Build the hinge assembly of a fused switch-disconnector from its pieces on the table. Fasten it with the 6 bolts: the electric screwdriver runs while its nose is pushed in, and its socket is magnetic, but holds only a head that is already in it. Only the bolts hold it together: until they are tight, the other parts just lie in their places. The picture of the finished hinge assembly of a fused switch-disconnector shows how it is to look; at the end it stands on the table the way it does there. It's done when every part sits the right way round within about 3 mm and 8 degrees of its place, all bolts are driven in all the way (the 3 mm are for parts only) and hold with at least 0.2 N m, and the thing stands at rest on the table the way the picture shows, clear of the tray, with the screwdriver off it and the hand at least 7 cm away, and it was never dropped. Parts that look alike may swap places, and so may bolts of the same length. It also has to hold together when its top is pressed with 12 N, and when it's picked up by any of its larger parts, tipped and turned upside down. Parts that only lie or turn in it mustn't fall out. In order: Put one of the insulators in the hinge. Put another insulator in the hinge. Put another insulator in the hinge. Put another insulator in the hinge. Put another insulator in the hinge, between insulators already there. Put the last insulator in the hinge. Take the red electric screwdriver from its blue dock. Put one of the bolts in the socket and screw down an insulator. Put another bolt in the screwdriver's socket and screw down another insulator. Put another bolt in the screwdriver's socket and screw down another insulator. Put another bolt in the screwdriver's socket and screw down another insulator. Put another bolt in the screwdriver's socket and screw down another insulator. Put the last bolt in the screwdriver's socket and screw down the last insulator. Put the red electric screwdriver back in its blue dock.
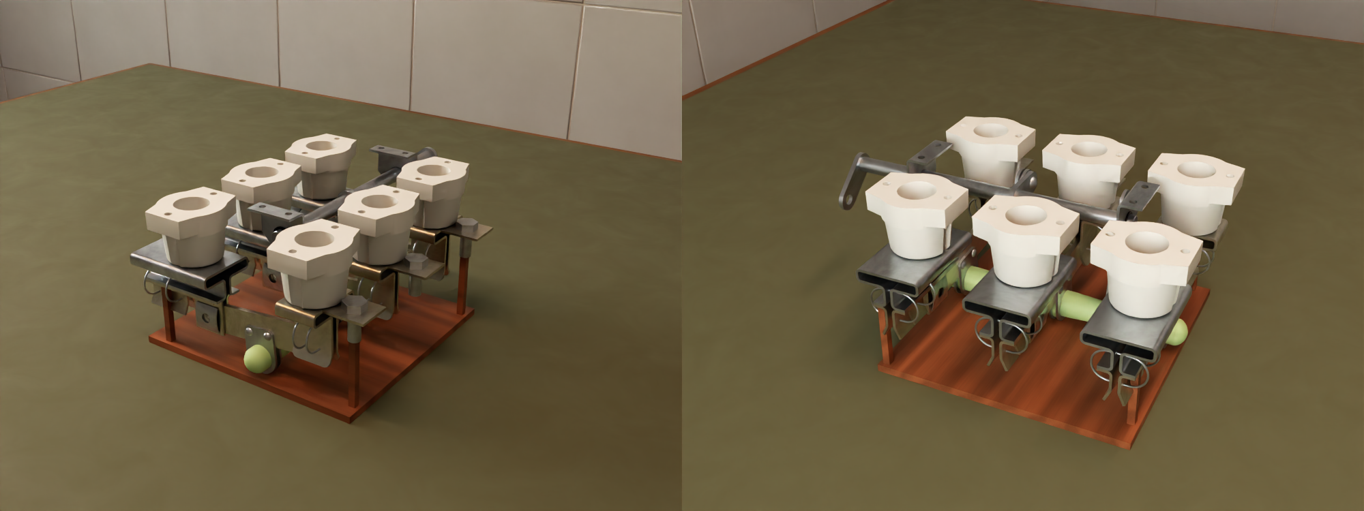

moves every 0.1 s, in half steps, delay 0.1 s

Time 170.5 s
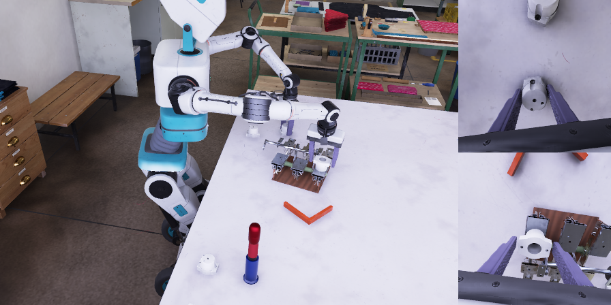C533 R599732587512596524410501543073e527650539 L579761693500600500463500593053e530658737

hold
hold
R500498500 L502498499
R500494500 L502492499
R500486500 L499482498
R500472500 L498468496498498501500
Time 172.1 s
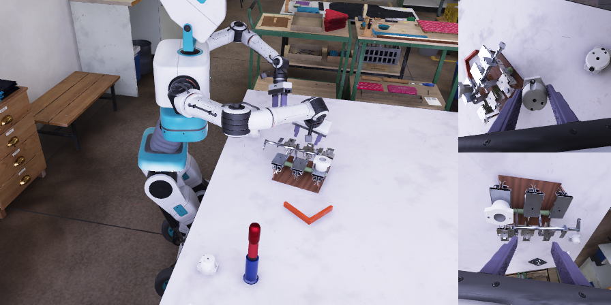C533 R577709598507572569410475535083e507654519 L562729660499579439457555572053e516659758

R421480539557496506500 L452436417446496504500
R423478538557496506500 L453436419446496504500
R424476536557498506500 L455434420446496504500
R423476534556498507500 L456434421445496502500
R424476531556496507500 L456434426447496503500e487574498
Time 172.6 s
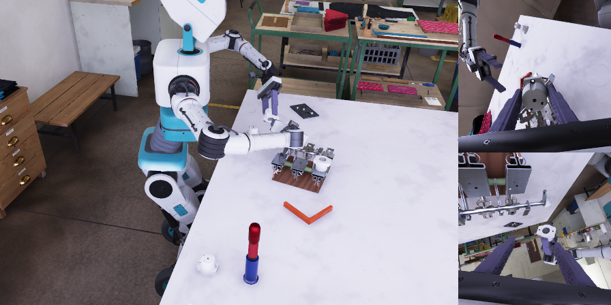C533 R556703608502528596411457515083e491666510 L550711638500539408453581535053e510674763

R431478527550496505500 L460440433452496503500
R441482522543498504500 L467450443458498502500
R458488515531498504500 L478466462471498502500
R473492510519498501500 L486478478483498502500
L494488489
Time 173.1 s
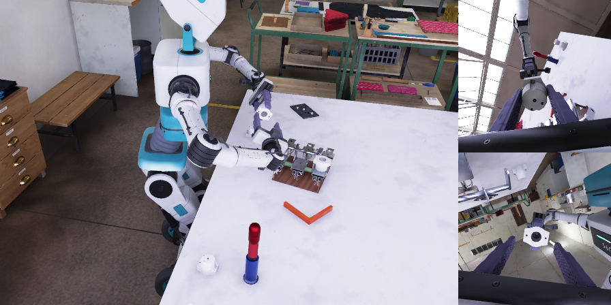C533 R542699613500494600413451497083e487671509 L542699624502508400451587506053e508690760

R496498502503500501500 L497496495497500499500
hold
hold
hold
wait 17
R500500504
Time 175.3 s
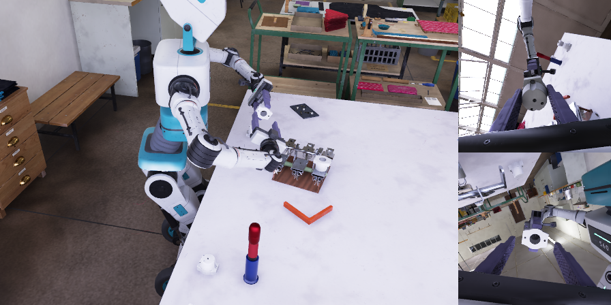C533 R542699613500493600413451497083e487671509 L542699624502507400452587505053e508691759

R499500512
R499498523
R498496535500498500500e522498507
R500496543
R501494545
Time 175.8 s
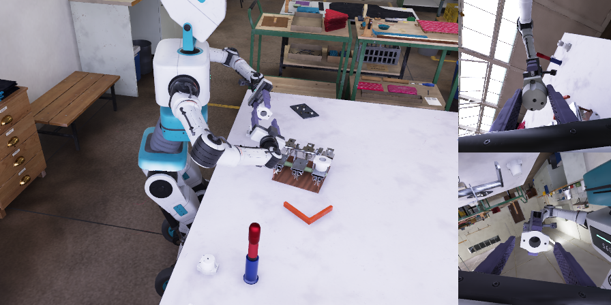C533 R542698620499493600413451496083e491671511 L542699624502507400452587505053e508691759

R498496535
R499496523
R499498512
R500500504
hold
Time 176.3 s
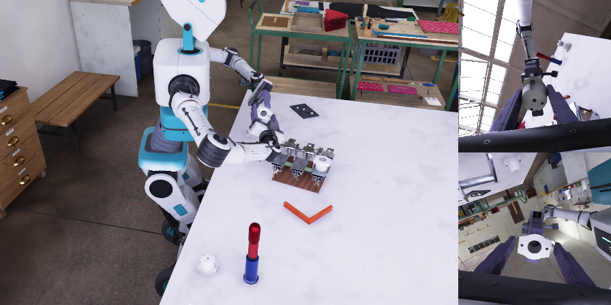C533 R541698626499493600413451496083e494672512 L542699624502507400452587505053e508691759

R500500500500500500460
R500500500500500500460
R500500500500500500460
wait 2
R500500500500500500460
R500500500500498500490
R500500500500500500490
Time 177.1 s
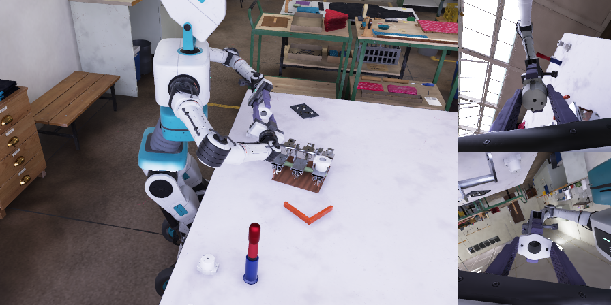C533 R541698626499493600413451496063e494672512 L542699624502507400452587505053e508691759

R500500500500500500490 L498500501
hold
hold
hold
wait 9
L500500500500502500500
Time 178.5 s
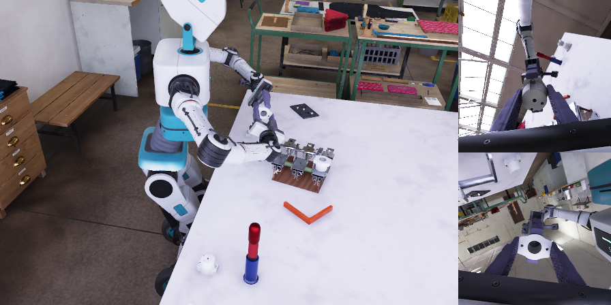C533 R541698626499493600413451495063e494672512 L542699624503507400452587505053e508691759

hold
hold
L498500501
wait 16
L500500500500500500521
hold
hold
hold
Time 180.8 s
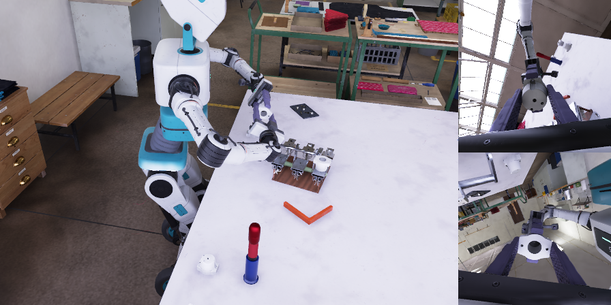C533 R541698626499493600413451496063e494672512 L542699624503507400452587505065e508691759

hold
hold
R499500498 L499500503
R501500493 L500500509
R500500487 L500498518
R501502477498500501500 L498498530
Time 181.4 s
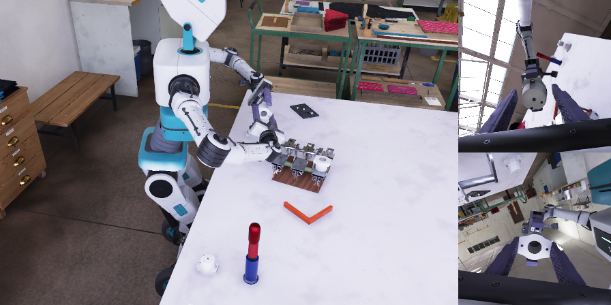C533 R542698625499493600413451496063e493672512 L542699625503507400451587505074e506691761

R502504470496500500500 L497498542
R506508468487500498500 L498500551502502499500
R508514473477498499500 L498506556508504498500e471474531
R513520482463498499500 L497518554518508495500
R516522487456498498500 L495532550527510490500
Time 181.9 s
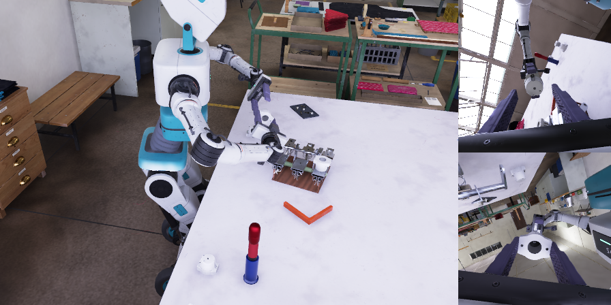C533 R543700618498507600413451502063e489668510 L541700638501511401453588510074e498686768

R519524490452500498500 L495548550536514488500
R521526489447500498500e516468505 L493558551545518487500
R523526488447500498500 L495562550551518485500
R522526486447500498500 L496562552551518485500
R522526486447500498500e543460521 L495562555551518485500
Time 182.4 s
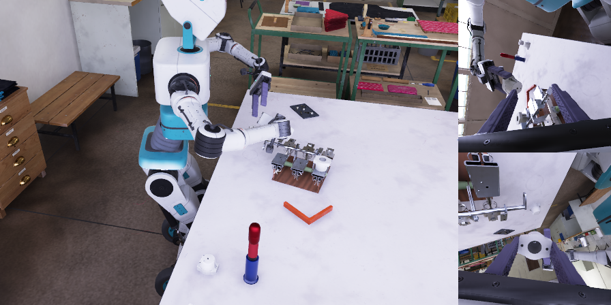C533 R549707615498552586412459523063e494661512 L539714652491549413468581549074e500673770

R521522484447500498500 L498560556551518485500e522468491
R522520482447500498500e553446536 L496558556551518485500
R522520482447498498500 L496556556550518483500e527466483
R521520480447498498500 L497560558551518485500
R522514482446500497500 L501554558551518485500
